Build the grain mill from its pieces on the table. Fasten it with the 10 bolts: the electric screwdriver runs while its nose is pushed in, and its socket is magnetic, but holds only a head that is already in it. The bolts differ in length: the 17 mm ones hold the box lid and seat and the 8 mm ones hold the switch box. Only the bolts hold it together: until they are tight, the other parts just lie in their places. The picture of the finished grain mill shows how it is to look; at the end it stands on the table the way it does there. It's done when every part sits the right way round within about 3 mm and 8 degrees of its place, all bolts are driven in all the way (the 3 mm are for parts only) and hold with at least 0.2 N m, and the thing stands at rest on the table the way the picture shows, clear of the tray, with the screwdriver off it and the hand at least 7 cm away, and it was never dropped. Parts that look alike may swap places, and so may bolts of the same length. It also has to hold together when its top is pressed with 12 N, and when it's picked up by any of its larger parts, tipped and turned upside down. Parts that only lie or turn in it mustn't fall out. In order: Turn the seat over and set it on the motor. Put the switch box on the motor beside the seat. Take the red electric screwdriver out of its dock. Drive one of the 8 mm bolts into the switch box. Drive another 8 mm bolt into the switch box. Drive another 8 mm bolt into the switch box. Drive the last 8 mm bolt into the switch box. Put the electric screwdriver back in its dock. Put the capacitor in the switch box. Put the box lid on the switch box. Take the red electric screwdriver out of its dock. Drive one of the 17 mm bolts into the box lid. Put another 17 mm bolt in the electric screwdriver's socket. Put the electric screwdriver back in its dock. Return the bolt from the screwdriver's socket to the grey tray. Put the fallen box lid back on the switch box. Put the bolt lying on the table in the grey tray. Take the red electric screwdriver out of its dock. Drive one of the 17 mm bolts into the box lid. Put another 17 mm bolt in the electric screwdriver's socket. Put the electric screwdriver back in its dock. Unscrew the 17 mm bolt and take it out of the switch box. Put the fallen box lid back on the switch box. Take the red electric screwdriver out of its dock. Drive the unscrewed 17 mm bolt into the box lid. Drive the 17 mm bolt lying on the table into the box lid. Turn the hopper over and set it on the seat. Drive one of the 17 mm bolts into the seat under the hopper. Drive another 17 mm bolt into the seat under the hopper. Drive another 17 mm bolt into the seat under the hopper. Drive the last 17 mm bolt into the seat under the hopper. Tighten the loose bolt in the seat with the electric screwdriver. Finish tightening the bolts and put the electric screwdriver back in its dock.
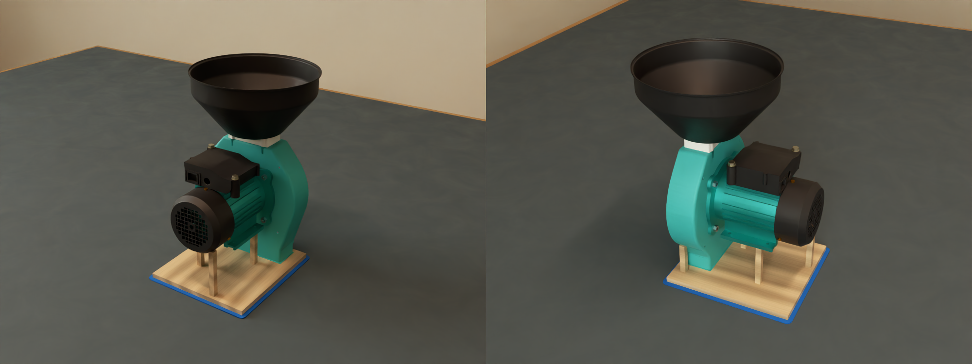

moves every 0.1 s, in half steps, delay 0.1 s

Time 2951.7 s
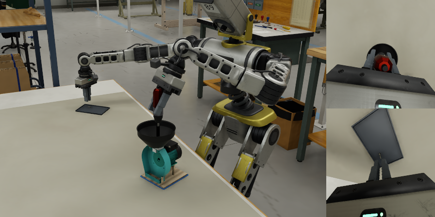C522 R403671692501600501447501415008e473613706 L494613517458588478454500589030e582592516

hold
hold
hold
hold
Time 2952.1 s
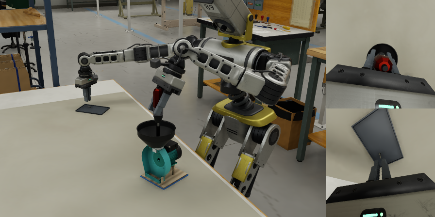C522 R403671692501600501447501415008e473613706 L494613517458588477454500589030e582592516

hold
hold
hold
hold
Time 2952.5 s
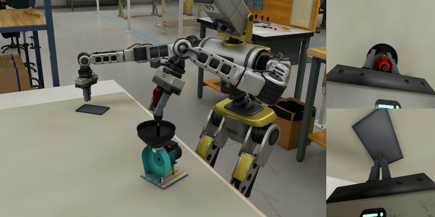C522 R403671692501600501447501415008e473613706 L494613517458588477454500589030e582592516

hold
hold
hold
hold
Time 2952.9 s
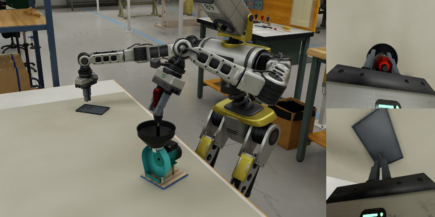C522 R403671692501600501447501415008e473613706 L494613517458588477454500589030e582592516

hold
hold
hold
hold
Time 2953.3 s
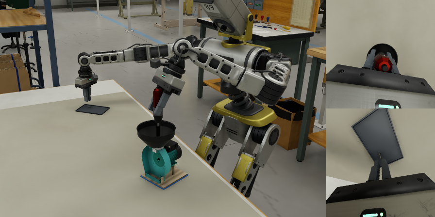C522 R403671692501600501447501415008e473613706 L494613517458588477454500589030e582592516

hold
hold
hold
hold
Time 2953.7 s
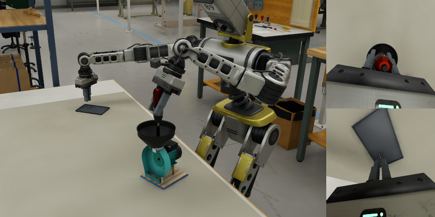C522 R403671692501600501447501415008e473613706 L494613517458588477454500589030e582592516

hold
hold
hold
hold
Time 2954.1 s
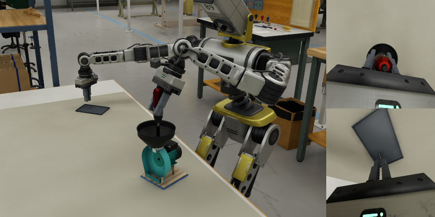C522 R403671692501600501447501415008e473613706 L494613517458588477454500589030e582592516

hold
hold
hold
hold
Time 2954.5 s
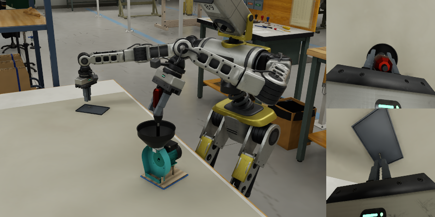C522 R403671692501600501447501415008e473613706 L494613517458588477454500589030e582592516

hold
hold
hold
hold
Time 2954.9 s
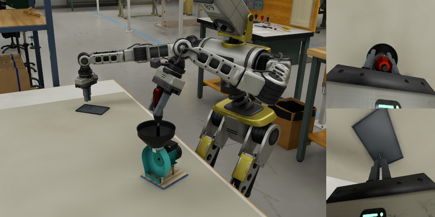C522 R403671692501600501447501415008e473613706 L494613517458588477454500589030e582592516

hold
hold
hold
hold
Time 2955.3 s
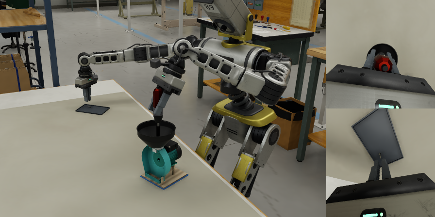C522 R403671692501600501447501415008e473613706 L494613517458588477454500589030e582592516

hold
hold
R500508500 L500500502
R500520500500502500500 L500504502
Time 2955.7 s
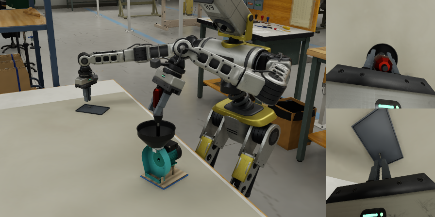C522 R403671692501600501447501415008e473613706 L494613517458588477454500589030e582592516

R500528500 L500506500
R500528502500502500500 L500506500
R500524502 L502506500
R502518500 L502504500
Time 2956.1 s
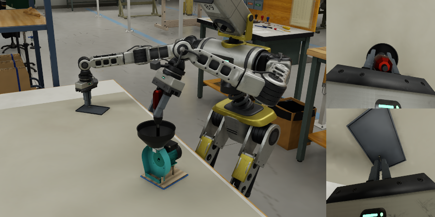C522 R403678692501600501446501416008e473615705 L494615517458588477454500589030e583593516

R500512500 L500502500
R500510500
R500506500
hold
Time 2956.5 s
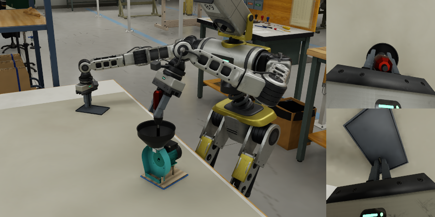C522 R403680692501600501446501416008e473616704 L494615517458588477454500589030e583593516

hold
hold
hold
hold
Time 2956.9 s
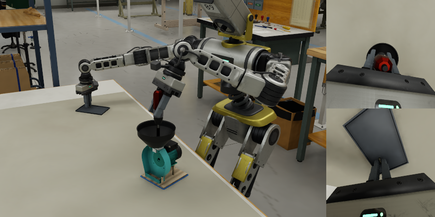C522 R403680692501600501446501416008e473616704 L494615517458588477454500589030e583593516

hold
hold
hold
hold
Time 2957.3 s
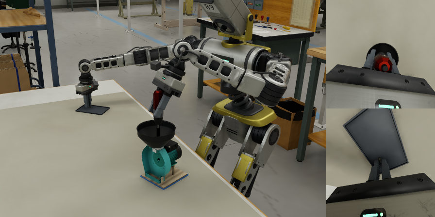C522 R403680692501600501446501416008e473616704 L494615517458588477454500589030e583593516

hold
hold
hold
hold
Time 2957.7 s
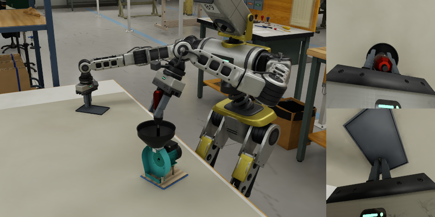C522 R403680692501600501446501416008e473616704 L494615517458588477454500589030e583593516

hold
hold
hold
hold
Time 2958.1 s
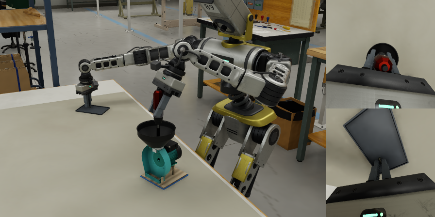C522 R403680692501600501446501416008e473616704 L494615517458588477454500589030e583593516

hold
hold
hold
hold
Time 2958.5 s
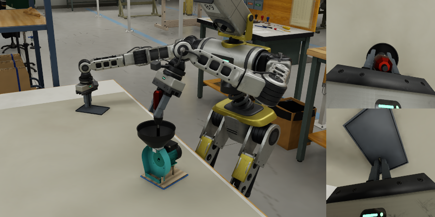C522 R403680692501600501446501416008e473616704 L494615517458588477454500589030e583593516

hold
hold
hold
hold
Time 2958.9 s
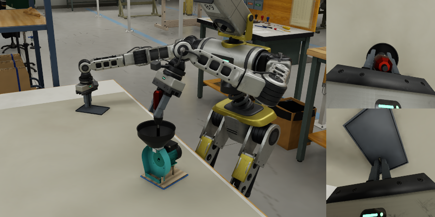C522 R403680692501600501446501416008e473616704 L494615517458588477454500589030e583593516

hold
hold
hold
hold
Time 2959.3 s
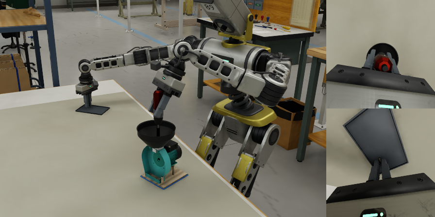C522 R403680692501600501446501416008e473616704 L494615517458588477454500589030e583593516

hold
hold
hold
hold
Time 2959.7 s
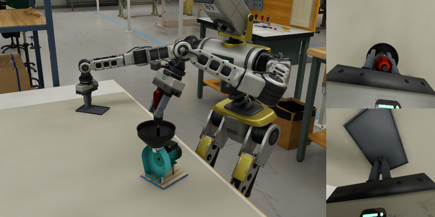C522 R403680692501600501446501416008e473616704 L494615517458588477454500589030e583593516

hold
hold
hold
R500500500500500500497 L500504500
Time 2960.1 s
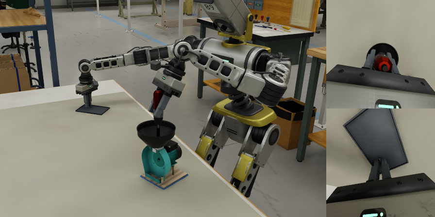C522 R403680692501600501446501416008e473616704 L494615517458588477454500589030e583593516

L500508500
L500512500
L500514500
L500514498500502500500
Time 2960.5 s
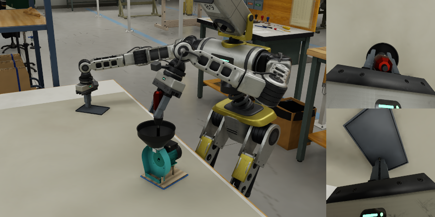C522 R403680692501600501446501416002e473616704 L494615517457587477454501589030e583593516

R500502498500500500496
L498510498
hold
R498500500500500500509
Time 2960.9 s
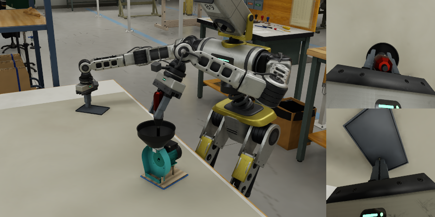C522 R403680692501600500446501416001e473616704 L494616517457587478454500589030e583594516

hold
hold
R500500498500500500509
R500494500
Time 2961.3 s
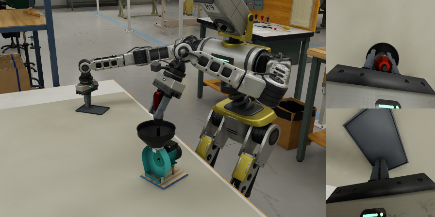C522 R403680692500600500446501416002e473616704 L494616517457587478454500589030e583594516

R500480500e501482508
R500468500
R500466500 L500508498
R500474500
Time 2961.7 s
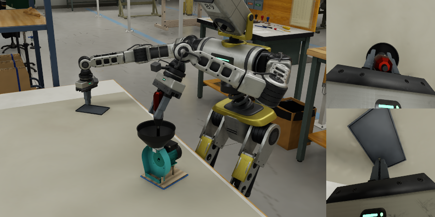C522 R403674692500600500446501416002e473613706 L494616517457587478454500589030e583594516

hold
hold
hold
hold
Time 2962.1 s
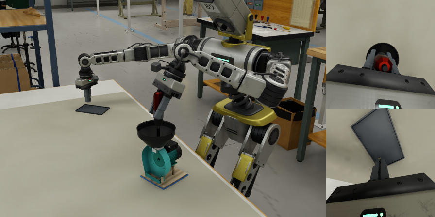C522 R404673692500600500446501416002e474612707 L494616517457587478454500589030e583594516

hold
hold
hold
hold
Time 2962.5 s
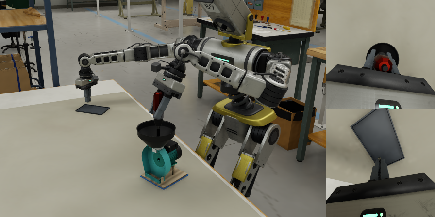C522 R403673692500600500446501416002e474612706 L494616517457587478454500589030e583594516

hold
hold
hold
hold
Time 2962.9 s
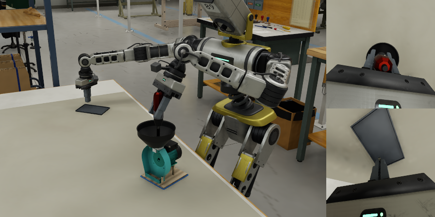C522 R404673692500600500446501416002e474612706 L494616517457587478454500589030e583594516

hold
hold
hold
hold
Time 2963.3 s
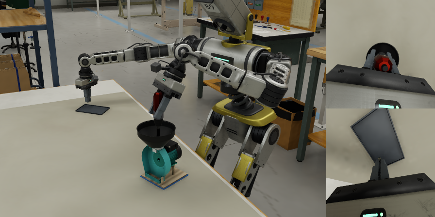C522 R404673692500600500446501416002e474612706 L494616517457587478454500589030e583594516

hold
hold
hold
hold
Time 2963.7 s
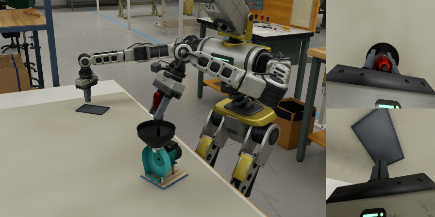C522 R404673692500600500446501416002e474612706 L494616517457587478454500589030e583594516

hold
hold
hold
hold
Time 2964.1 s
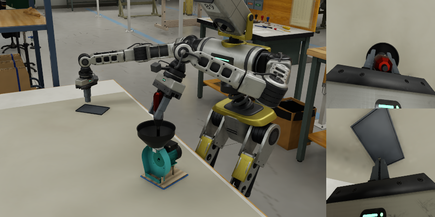C522 R404673692500600500446501416002e474612706 L494616517457587478454500589030e583594516

hold
hold
hold
hold
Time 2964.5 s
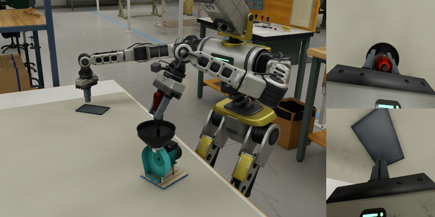C522 R404673692500600500446501416002e474612706 L494616517457587478454500589030e583594516

hold
hold
hold
hold
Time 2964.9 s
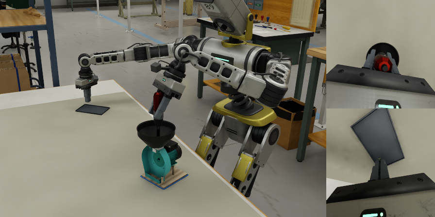C522 R404673692500600500446501416002e474612706 L494616517457587478454500589030e583594516

hold
hold
hold
L500504498
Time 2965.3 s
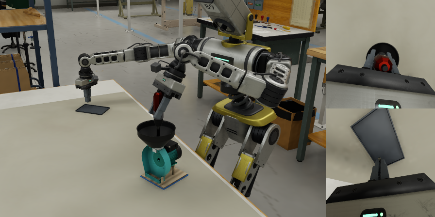C522 R404673692500600500446501416002e474612706 L494616517457587478454500589030e583594516

L500498498
L498494498
L498492500
L500488500
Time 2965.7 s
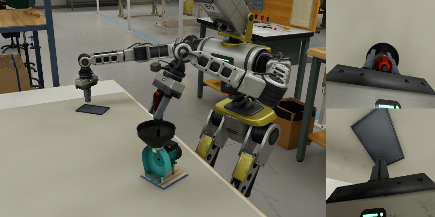C522 R403673692501600500446501416002e474612706 L494616517458588478454500589030e583594516

hold
hold
hold
hold
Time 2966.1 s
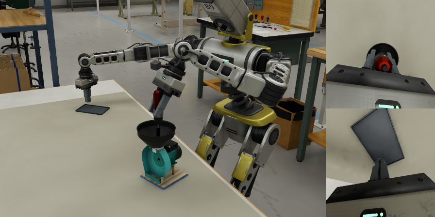C522 R403673692500600500446501416002e474612706 L494615517457588477454501589030e583593516

R500500500
hold
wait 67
L500502502
L500504502
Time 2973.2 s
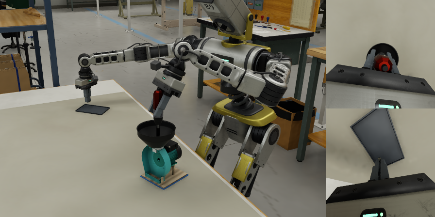C522 R403673692500600500446501416002e474612706 L494615517457587478454500589030e583593516

L500504500
hold
hold
hold
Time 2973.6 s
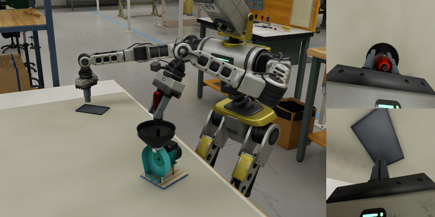C522 R403673692500600500446501416002e474612706 L494616517457588478454500589030e583594516

hold
hold
hold
hold
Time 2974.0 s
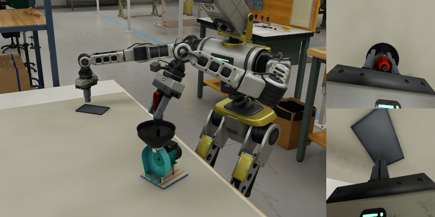C522 R403673692501600500446501416002e474612706 L494616517457588478454500589030e583594516

hold
hold
hold
hold
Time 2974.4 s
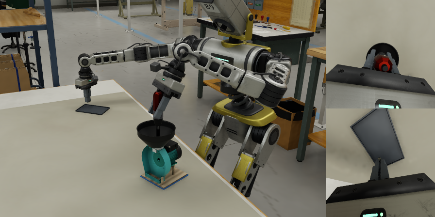C522 R403673692500600500446501416002e474612706 L494616517457588478454500589030e583594516

hold
hold
hold
hold
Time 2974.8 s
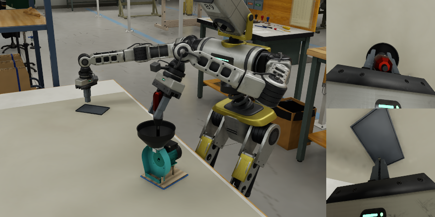C522 R403673692500600500446501416002e474612706 L494616517457588478454500589030e583594516

hold
hold
hold
hold
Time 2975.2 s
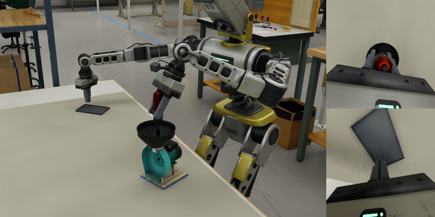C522 R403673692501600500446501416002e474612706 L494616517457588478454500589030e583594516

hold
hold
hold
hold
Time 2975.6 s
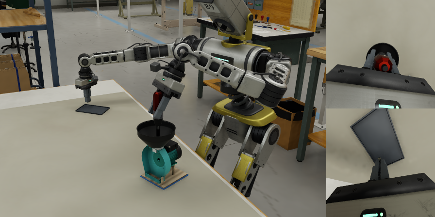C522 R403673692501600500446501416002e474612706 L494616517457588478454500589030e583594516

hold
hold
hold
hold
